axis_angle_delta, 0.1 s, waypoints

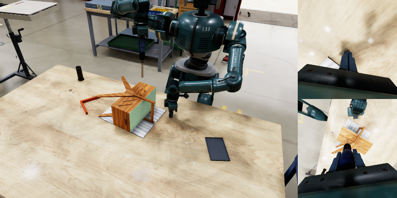R 426 -190 418, -1 1 -100, 81 59 0, 35. L 410 -6 15, 0 0 -100, 88 47 0, 2. Base. Camera 1315 269 860, -72 -34 -61, -43 90 1

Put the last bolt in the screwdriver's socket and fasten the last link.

right position: 0.0 0.1 0.1; gripper: 0.1
left position: -0.1 0.5 4.0; rotation: -0.17 0.62 0.77 5.7; gripper: 0.0
base: 0.1 0.0 0.0
